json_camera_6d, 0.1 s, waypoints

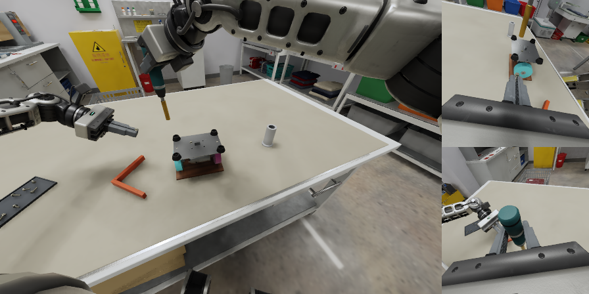R -164 -196 356, -73 6 68, 54 -56 63, 31. L -277 -47 465, 89 28 36, 10 65 -75, 3. Base. Head 13 42. Camera 417, 0 -75 -67
{"right": {"position": [-0.164, -0.196, 0.356], "rotation": [-0.421, -0.826, -0.374, 0.543, -0.560, 0.626], "gripper": 0.031}, "left": {"position": [-0.277, -0.047, 0.465], "rotation": [0.446, -0.703, -0.554, 0.101, 0.655, -0.749], "gripper": 0.003}, "base": [0.000, 0.000, 0.000], "head": [0.224, 0.729]}

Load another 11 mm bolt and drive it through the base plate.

{"right": {"position": [-0.163, -0.196, 0.355], "rotation": [-0.418, -0.830, -0.369, 0.549, -0.555, 0.625], "gripper": 0.021}, "left": {"position": [-0.219, -0.067, 0.479], "rotation": [0.278, -0.687, -0.671, -0.154, 0.658, -0.737], "gripper": 0.000}, "base": [0.000, 0.000, 0.000], "head": [0.222, 0.729]}
